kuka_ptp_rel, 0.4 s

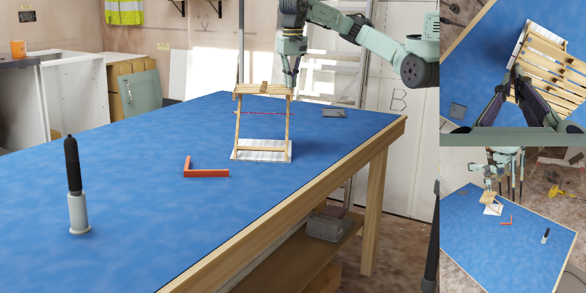R joints 37 103 -68 115 -69 105 -59, 603 147 226, 1 -2 -100, 63 78 -1, 5. Torso joints 620. Base. Camera -122 1554 529, 56 -77 -32, -81 -58 -1

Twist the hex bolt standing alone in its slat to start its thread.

PTP_REL {A1 0.00, A2 -0.23, A3 -0.34, A4 0.21, A5 -0.30, A6 -0.23, A7 0.04}
GRIP(0.0)
